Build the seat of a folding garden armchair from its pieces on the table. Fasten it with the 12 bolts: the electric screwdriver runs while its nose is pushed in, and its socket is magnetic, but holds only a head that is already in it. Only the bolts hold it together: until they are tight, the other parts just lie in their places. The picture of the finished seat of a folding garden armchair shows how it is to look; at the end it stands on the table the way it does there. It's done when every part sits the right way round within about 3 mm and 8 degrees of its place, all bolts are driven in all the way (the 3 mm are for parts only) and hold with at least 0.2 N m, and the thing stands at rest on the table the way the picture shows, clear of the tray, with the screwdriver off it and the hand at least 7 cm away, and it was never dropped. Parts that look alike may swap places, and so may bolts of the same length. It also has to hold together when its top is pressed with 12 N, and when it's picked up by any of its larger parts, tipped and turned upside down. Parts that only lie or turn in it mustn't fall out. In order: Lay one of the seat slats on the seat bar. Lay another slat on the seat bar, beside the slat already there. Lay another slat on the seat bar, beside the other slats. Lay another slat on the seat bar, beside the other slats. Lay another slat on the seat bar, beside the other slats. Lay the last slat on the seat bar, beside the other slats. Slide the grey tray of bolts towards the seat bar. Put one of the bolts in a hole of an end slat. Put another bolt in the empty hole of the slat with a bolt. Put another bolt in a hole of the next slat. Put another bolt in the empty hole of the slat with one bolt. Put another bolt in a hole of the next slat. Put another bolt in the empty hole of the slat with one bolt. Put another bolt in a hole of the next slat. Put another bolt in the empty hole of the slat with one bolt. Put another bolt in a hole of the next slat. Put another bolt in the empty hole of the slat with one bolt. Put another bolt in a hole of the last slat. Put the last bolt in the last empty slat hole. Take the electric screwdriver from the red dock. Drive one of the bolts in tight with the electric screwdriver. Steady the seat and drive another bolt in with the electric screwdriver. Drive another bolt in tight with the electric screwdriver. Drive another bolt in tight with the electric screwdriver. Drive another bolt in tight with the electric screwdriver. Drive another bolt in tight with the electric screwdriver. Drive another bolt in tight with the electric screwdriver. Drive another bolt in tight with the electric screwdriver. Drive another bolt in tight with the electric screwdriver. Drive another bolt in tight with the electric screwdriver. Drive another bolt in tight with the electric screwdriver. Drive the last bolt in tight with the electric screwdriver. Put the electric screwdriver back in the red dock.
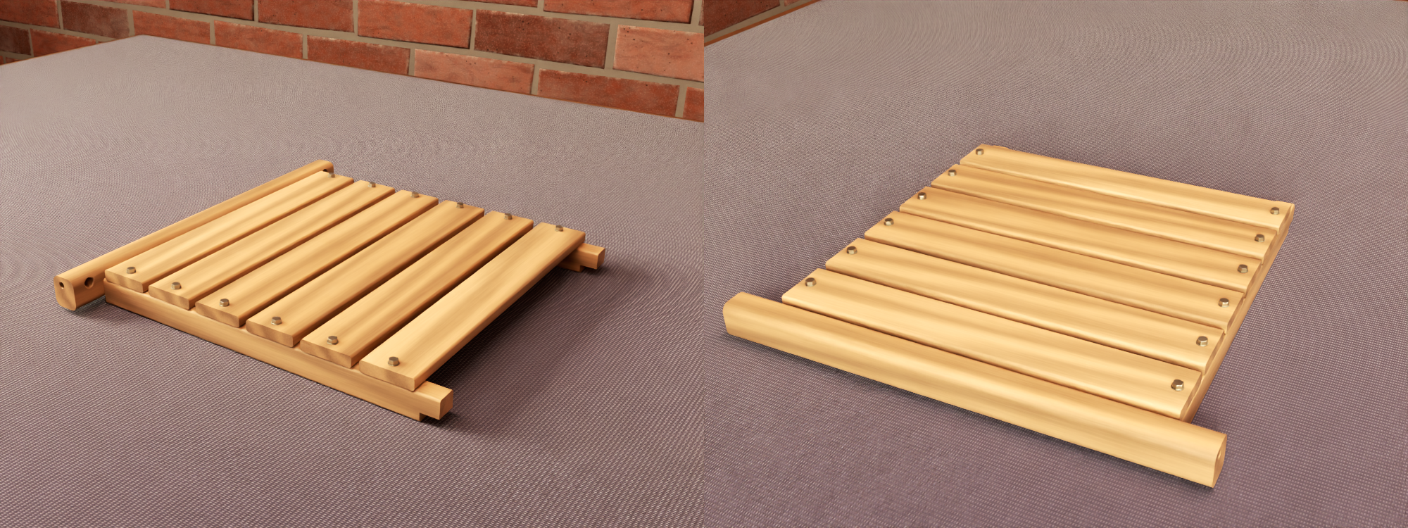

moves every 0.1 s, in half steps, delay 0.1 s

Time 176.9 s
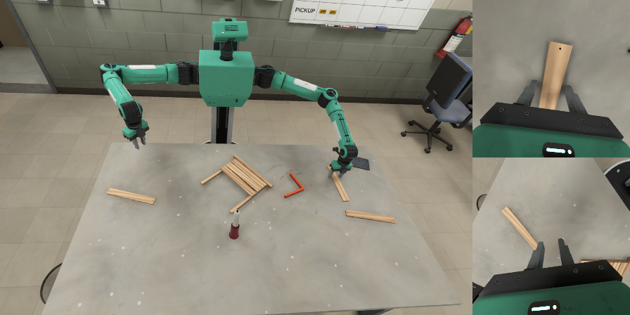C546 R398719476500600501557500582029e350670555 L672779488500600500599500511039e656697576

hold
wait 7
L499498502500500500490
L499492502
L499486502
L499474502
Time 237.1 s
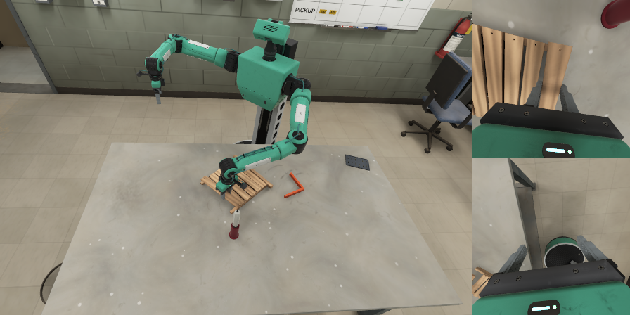C546 R400719582500600501484500599106e415672673 L504766437500600501428501431037e588701479

L502524501499502502500
L504516502
hold
hold
hold
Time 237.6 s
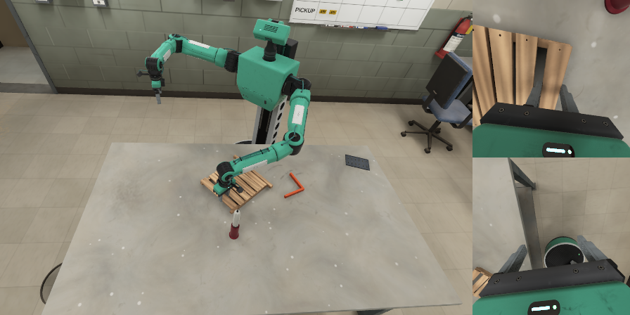C546 R400719582500600500484500599106e416672673 L504770437500600500427500432037e587703479

hold
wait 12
L504502500
L506506496
L506508496
L505508498
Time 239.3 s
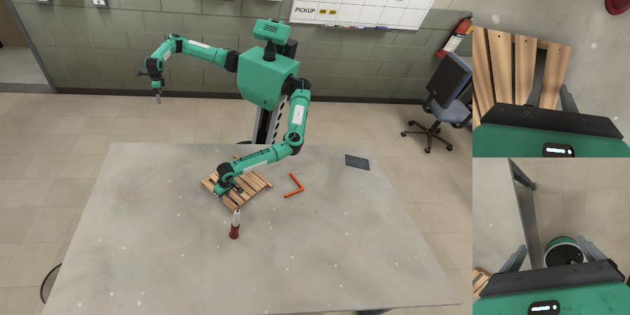C546 R400719582500600500484500599106e415672673 L505772437499600501427500432037e588704479

L505510498
L504510500499502497500
L504510502
L504510502
L504510500
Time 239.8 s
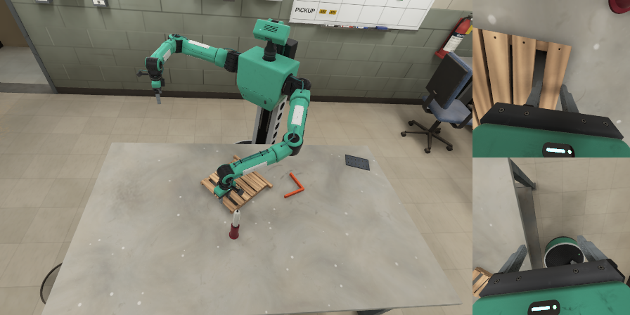C546 R400719582500600500484500599106e415672673 L505774437500600501427500432037e587705480

L503508499
L502498501500500500500
hold
hold
hold
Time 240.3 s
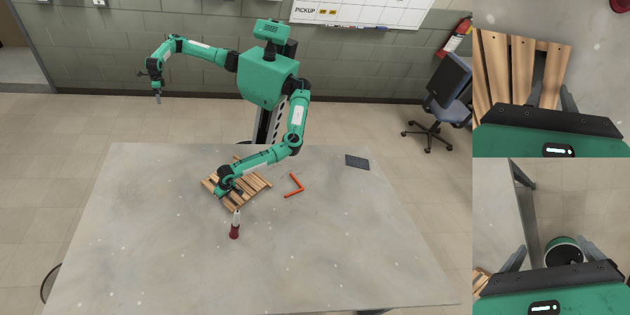C546 R400719582500600501484500599106e415672673 L505774436500600500427500432037e587705480

L504498502
hold
L502498501500500500514
L503498499500500500511
hold
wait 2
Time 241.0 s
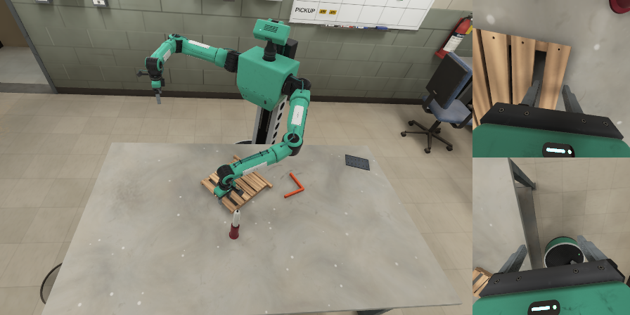C546 R400719582500600500484500599106e415672673 L505774436500600500427500432048e587706480

L501494503
L501488503
L502480501
L504474500
L502472501500494500500
L499472502500484500500
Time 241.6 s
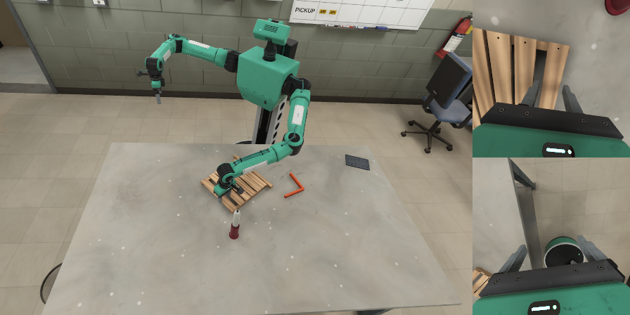C546 R400719582500600500484500599106e415672673 L505770436500600500427500432048e588703479

L494476504500470500500
L488484505500456500500
L484492505500442500500
L481498506500434500522e471500508
L482500504500432500500
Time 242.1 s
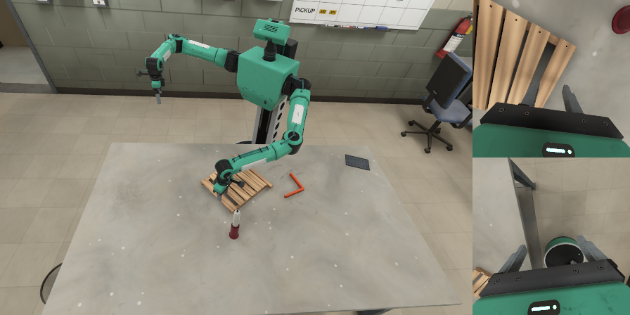C546 R400719582500600501484500599106e415672673 L501766437500600500465500406055e584702480

L481498506500430500500
L481500506500430500500
L481500506500430500500
L481500506500430500500e467498512
L482500504500432500500
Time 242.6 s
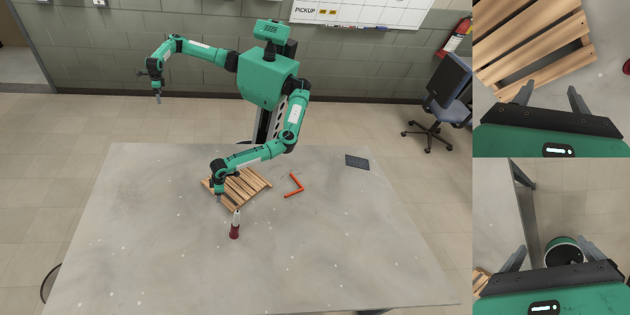C546 R400719582500600501484500599106e415672673 L495766439500600500529500404070e578703482

L484498505498438499500
L488500505500446500500
L489498504500462500500
L495498502500476500500
L499498502500488500500
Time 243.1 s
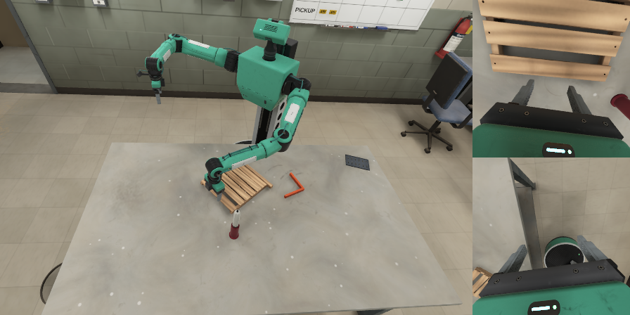C546 R400719582500600501484500599106e415672673 L491767440501600500565499424070e573703484

hold
hold
L502498501499500502500
hold
hold
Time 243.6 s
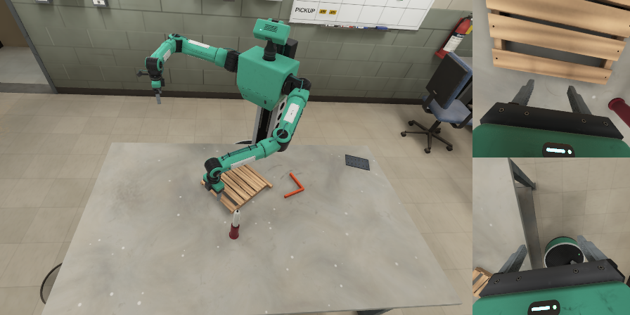C546 R400719582500600500484500599106e415672673 L491767440500600500568500427070e573703484

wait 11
L504498502500500500536
L504502502
L504510502
L504520500
L503528499
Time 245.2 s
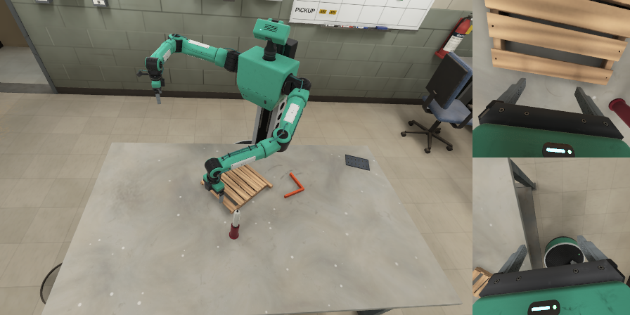C546 R400719582500600500484500599106e415672673 L491769439501600500568500427106e573705485

L504528502
L504522505
L507512504
L509504505
L510500507
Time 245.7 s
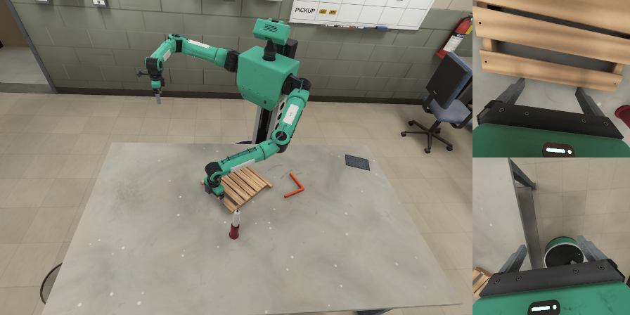C546 R400719582500600500484500599106e415672673 L492774440501600500568500427106e573707485

L511500510
L511500510
L511498510
L510498507
L508498506e505496496
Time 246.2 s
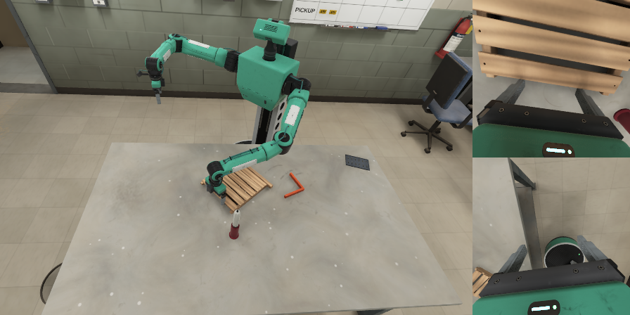C546 R400719582500600500484500599106e415672673 L494774442500600500568500427106e577708484

L506498505
L505496503
L504496502
hold
hold
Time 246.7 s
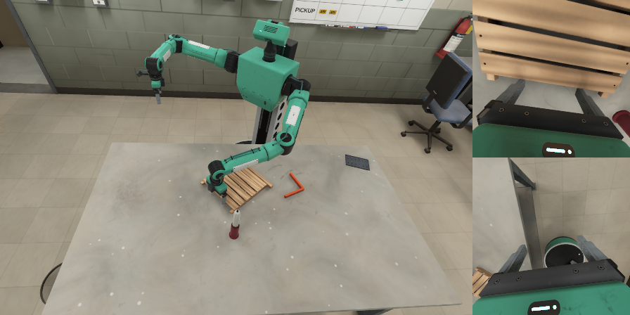C546 R400719582500600500484500599106e416673673 L494775443501600500568500427106e578707483

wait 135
L502494501
L503486499
L503478499
L501472498
L498466499
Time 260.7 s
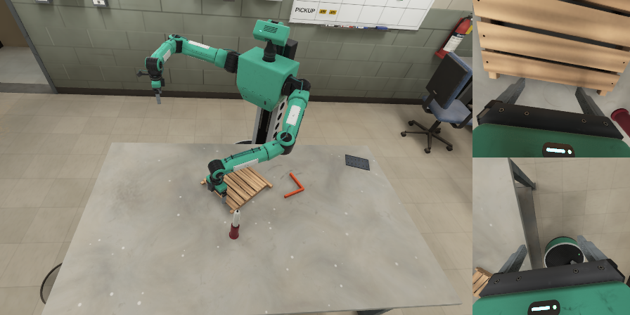C546 R400719582500600500484500599106e416673673 L494771442501600500568500427106e578706482

L498462499
L501460498
L501464498
L502472501
L502480501
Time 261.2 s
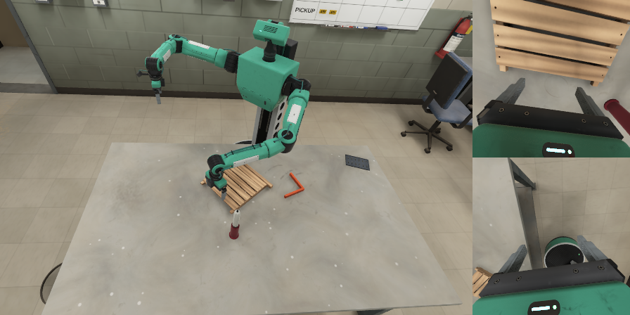C546 R400719582500600500484500599106e416673673 L493762442501600500568500427106e578702482

hold
hold
hold
hold
hold
B498503500
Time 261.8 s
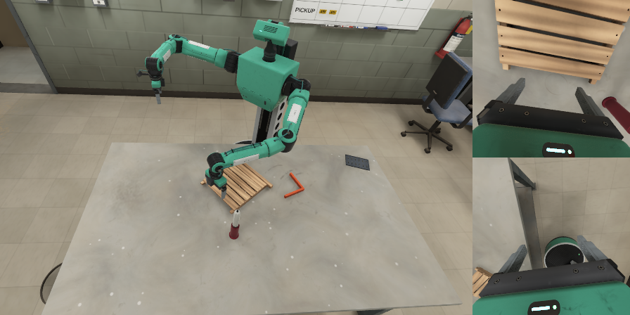C546 R400719582500600500484500599106e416673673 L493761442501600500568500427106e578701481

B492510500
B483521500
L509496500499500502500 B474531500
L511494501 B467539500
B463545500
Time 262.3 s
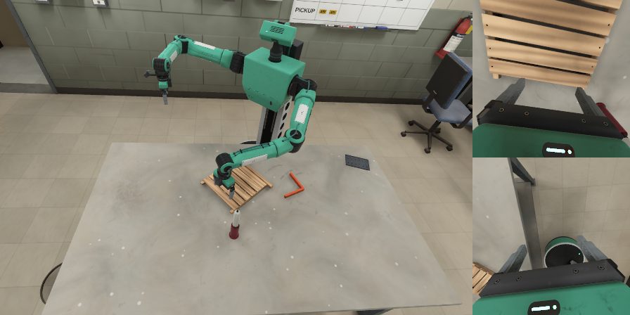C546 R417719583500600500484500599106e432673674 L510761442500600500568499427106e595701482

B462547499
B463546499
B466541500
B472535500
B479526500
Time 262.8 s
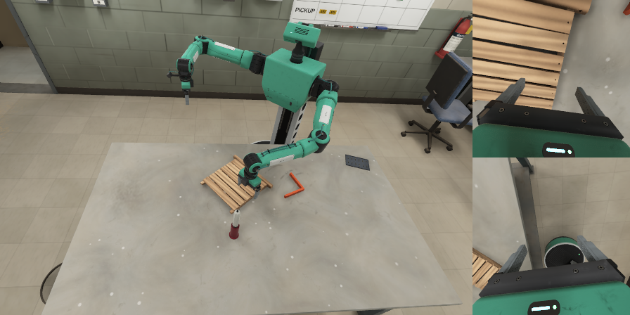C546 R447719584500600500484499599106e462673675 L540760444500600500568500427106e624701483

B487516500
B495506503
B500500511
B501499525
B500500539
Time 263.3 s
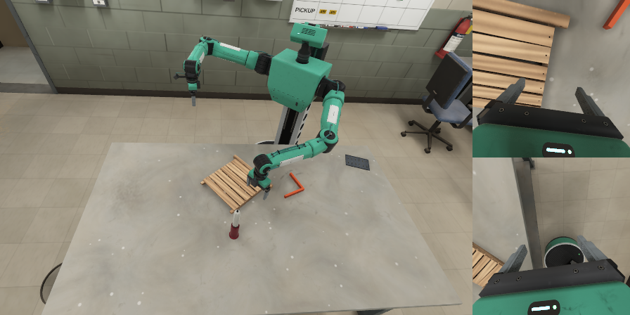C546 R452720578501600500480500598106e465673669 L550761441501600500571499429106e634701484

B500500551
B500500561
B500500568
B500500572
B500500574
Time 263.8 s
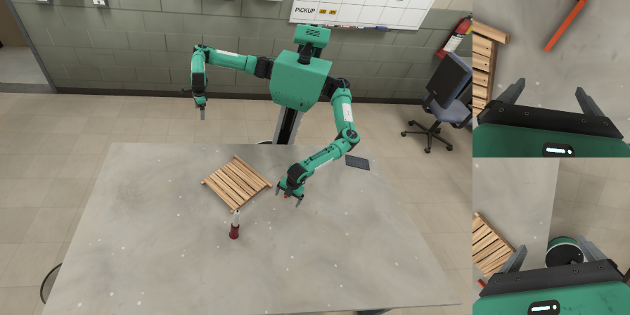C546 R471720535500600501456500590106e460673632 L601761429501600500586499450106e667701490

B500500571
B500500564
B500500556
B500500545
B500500531
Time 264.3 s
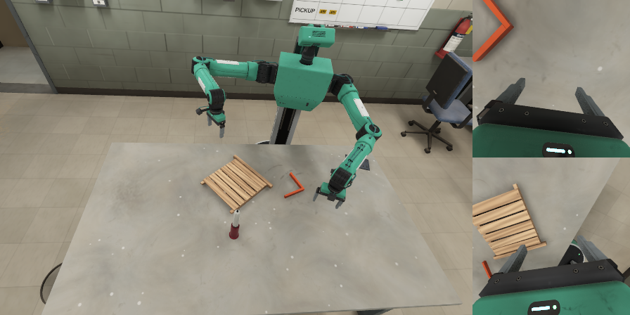C546 R493719507500600501439499579106e463673595 L641761428500600500595500468106e697701503

B500500516
hold
hold
hold
hold
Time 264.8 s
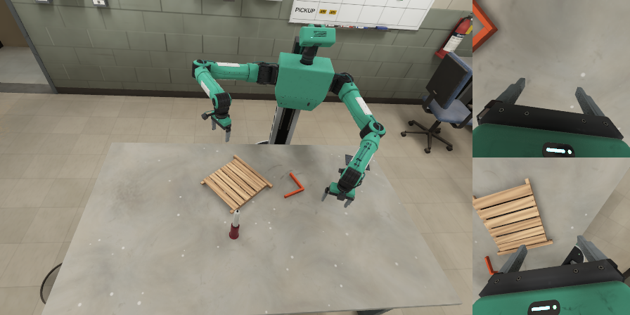C546 R496719504500600501437500577106e464673591 L647761429500600500596499470106e701701506

hold
hold
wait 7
L503494504
L504488502
L504476502
